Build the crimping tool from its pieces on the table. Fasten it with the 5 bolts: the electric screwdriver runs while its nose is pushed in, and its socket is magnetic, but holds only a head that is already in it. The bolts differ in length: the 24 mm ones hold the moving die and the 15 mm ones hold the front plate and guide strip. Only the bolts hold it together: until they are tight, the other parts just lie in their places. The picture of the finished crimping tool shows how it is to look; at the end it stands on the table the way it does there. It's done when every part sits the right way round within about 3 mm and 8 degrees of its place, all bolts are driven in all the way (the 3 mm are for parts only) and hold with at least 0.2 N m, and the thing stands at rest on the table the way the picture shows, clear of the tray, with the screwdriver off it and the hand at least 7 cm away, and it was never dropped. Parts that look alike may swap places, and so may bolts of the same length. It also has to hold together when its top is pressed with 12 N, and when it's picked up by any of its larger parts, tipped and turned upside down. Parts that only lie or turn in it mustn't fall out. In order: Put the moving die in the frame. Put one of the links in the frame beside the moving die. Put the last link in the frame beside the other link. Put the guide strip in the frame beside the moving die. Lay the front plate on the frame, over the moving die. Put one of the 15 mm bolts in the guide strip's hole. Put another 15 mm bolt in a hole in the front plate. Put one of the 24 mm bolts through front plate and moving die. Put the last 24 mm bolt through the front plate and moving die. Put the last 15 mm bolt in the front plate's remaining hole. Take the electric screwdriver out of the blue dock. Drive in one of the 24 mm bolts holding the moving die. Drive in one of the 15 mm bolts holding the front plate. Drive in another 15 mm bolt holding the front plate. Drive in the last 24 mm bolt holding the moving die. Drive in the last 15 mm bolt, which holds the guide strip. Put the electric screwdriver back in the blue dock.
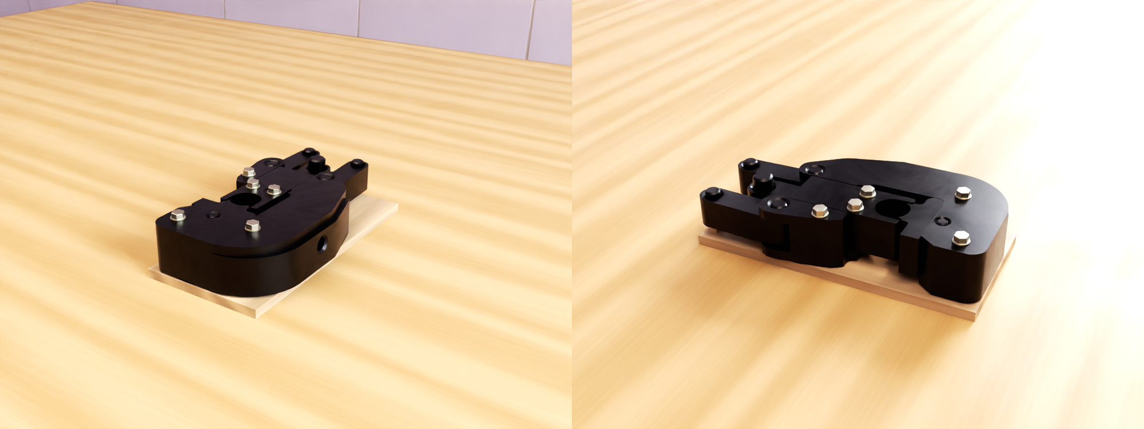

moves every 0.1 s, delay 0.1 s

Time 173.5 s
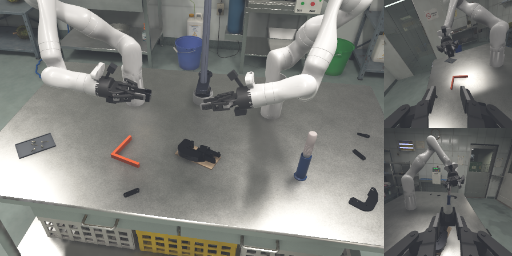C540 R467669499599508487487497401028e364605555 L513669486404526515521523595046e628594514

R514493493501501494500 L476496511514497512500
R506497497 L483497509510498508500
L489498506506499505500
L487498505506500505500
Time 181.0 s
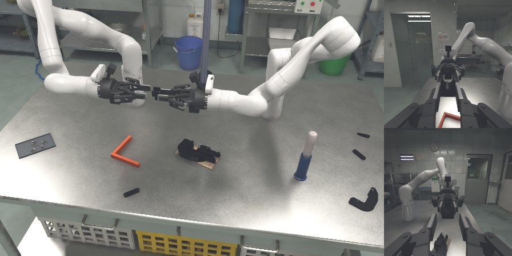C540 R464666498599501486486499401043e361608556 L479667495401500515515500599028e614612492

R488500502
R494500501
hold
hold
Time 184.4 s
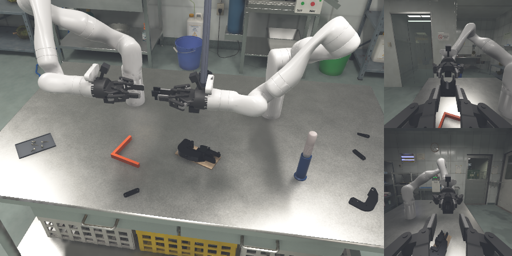C540 R459666499599501486486499401043e360608558 L479667495401500515515500599028e614612492

R475502504501500503500 L503504501498500497500
R473505505501500507500 L505509502497501493500
R475507504501500511500 L507514502496501489500
R481509503502499515500 L509518503494501486500
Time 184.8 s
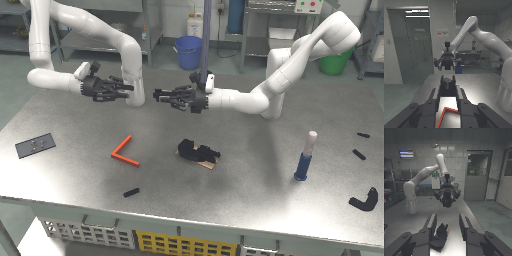C540 R448668500598511486486499401043e361603564 L481671495402510516516502599028e614607496

R486510503503500518500 L511521505493501483500
R490511503503500519500 L512523505493501481500
R490512502503500520500 L512523504492501481500
R490513502503499520500 L513523503492502481500
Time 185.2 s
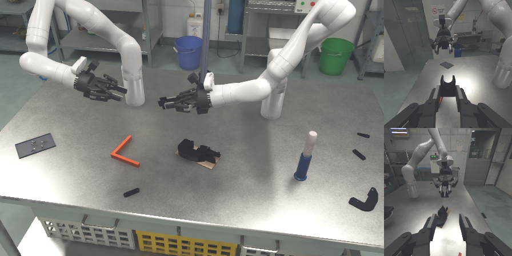C540 R443673501592536487486499401043e373592569 L486680497408535515519508598028e609594508

R490512502503499520500 L513523503493502481500
R490512503503500520500 L513522504493502481500
R489511503503500521500 L513522505493502481500
R489511503503500521500 L513522505493503481500
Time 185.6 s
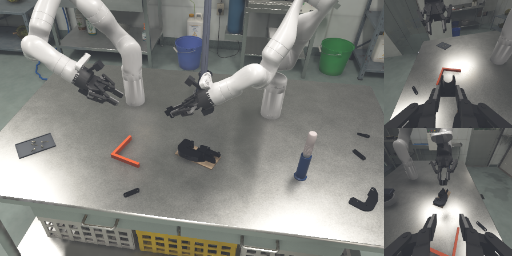C540 R438678502578561489487499401043e387583572 L491690499421560513524511596028e599584520

R489511502503500520500 L513523504494503481500
R489512502503500520500 L513523504494503481500
R490511503503500521500 L513523504494503481500
R489511503503500521500 L513522505494504480500
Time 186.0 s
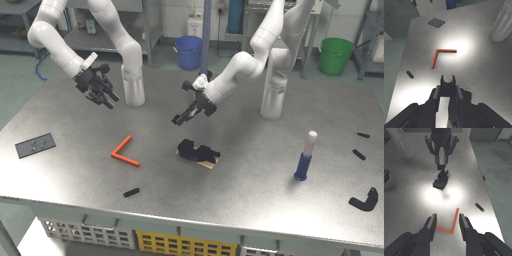C540 R433683503558581491487499401043e400577574 L497700501440579511532511594028e587580529

R489511503503500520500 L513522504494504480500
R488511503503500520500 L514522505494504480500
R489511503503500521500 L514522505494504481500
R490511503503500521500 L514522505495505481500
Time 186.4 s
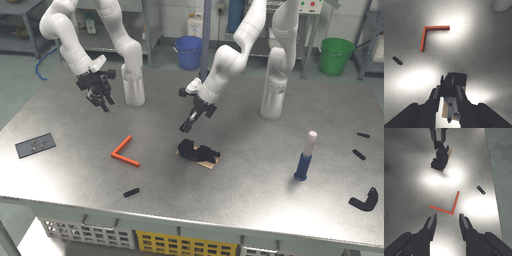C540 R427688504533594495487499401043e410574575 L503709502464593507540508591028e574579535

R490510503503500520500 L514523504495505480500
R490509503503500519500 L513524504496504481500
R491508503503500517500 L512524505496504482500
R493507502502500513500 L511524504497503485500
